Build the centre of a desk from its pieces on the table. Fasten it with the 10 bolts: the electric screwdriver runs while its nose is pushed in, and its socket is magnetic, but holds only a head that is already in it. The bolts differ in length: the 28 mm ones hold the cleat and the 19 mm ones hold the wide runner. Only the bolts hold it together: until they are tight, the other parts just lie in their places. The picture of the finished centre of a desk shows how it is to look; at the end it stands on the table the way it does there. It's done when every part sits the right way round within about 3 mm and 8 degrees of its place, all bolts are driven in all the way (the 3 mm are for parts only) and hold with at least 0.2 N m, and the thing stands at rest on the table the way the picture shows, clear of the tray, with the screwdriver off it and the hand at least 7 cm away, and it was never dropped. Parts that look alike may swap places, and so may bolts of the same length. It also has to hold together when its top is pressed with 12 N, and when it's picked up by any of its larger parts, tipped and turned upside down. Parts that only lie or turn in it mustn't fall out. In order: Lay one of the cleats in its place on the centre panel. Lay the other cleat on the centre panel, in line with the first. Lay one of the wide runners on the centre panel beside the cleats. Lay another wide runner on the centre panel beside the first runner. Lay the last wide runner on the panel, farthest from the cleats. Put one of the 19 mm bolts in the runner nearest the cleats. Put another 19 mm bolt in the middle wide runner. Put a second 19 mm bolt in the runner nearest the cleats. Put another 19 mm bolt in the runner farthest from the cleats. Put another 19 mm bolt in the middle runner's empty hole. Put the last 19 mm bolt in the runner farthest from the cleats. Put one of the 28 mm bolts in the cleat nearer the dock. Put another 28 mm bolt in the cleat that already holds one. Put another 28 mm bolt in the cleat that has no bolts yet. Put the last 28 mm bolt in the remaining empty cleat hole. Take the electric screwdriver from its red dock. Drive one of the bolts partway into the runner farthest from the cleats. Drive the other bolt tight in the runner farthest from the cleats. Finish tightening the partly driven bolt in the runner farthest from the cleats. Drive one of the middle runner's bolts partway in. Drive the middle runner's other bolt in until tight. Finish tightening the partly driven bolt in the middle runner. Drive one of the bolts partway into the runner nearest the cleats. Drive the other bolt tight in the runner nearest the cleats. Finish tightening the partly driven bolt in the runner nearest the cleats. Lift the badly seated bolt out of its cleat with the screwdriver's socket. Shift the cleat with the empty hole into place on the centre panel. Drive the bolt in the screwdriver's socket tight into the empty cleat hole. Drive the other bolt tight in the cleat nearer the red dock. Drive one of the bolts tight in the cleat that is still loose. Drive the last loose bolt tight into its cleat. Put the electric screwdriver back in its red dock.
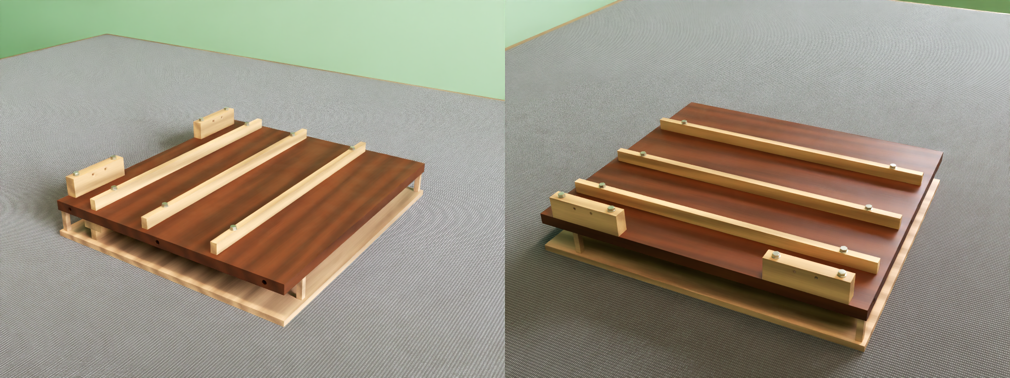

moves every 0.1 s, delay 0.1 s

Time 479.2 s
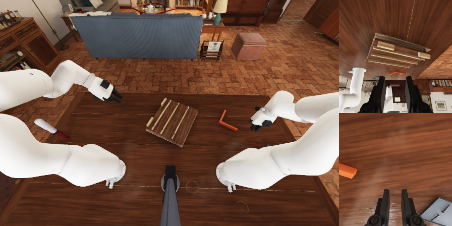C554 R642681347497599489598501480017e599560279 L423639377564577498503500600030e404560278

R535501461481514506500e460507591
R533499463478514508500
R528502465476513512500
R525505464474513514500
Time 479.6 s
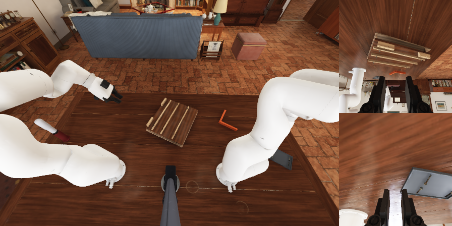C554 R657681330482591463591501459017e587563312 L423639377564577498503500600030e404560278

R522507468475512513500
R519511472478510512500
R514512479484507508500
R507512488491504505500
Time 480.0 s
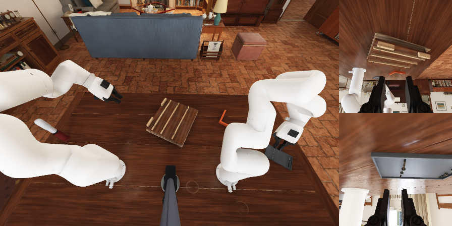C554 R666685317459569440583501444017e601584338 L423639377564577498503500600030e404560278

R503508496
R501503498499501500500
hold
hold
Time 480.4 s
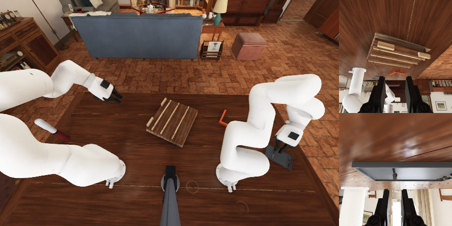C554 R667688315455564438581500441017e606591341 L423639377564577498503500600030e404560278

hold
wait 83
R498501498
R496503495
R495506493500499500500
